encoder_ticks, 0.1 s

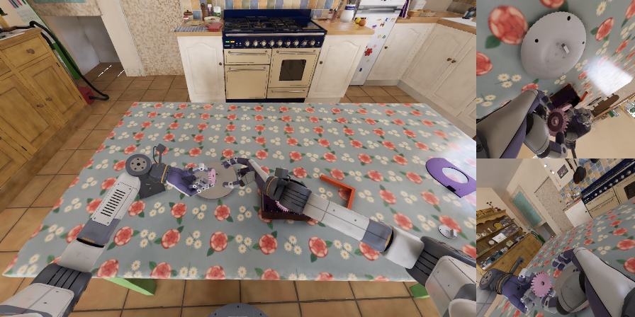R joints 33 40 -62 112 11 -14 115, 501 36 912, 1 97 -26, 100 1 6, 62, tips 15 8 124, 24 85 125, 6 85 125, -9 40 66, -21 39 59. L joints 20 30 -19 95 99 -79 110, 501 84 904, -1 -97 26, 1 26 97, 30, tips 16 -16 110, 16 -78 111, 6 -45 63, -10 -42 56, -22 -41 51. Torso joints 669. Base. Camera 130 0 1381, 69 0 -73, 0 -100 0
2422,2498,1337,3318,2172,1886,3352,62,15,8,124,24,85,125,6,85,125,-9,40,66,-21,39,59,2272,2391,1837,3124,3170,1151,3298,30,16,-16,110,16,-78,111,6,-45,63,-10,-42,56,-22,-41,51,669,0,0,2048

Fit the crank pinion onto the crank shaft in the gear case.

2422,2496,1338,3318,2171,1885,3352,62,15,8,124,24,85,125,6,85,125,-9,40,65,-21,39,60,2272,2391,1837,3124,3170,1151,3298,16,17,-25,108,17,-70,109,6,-45,63,-10,-43,56,-21,-42,52,669,0,0,2048
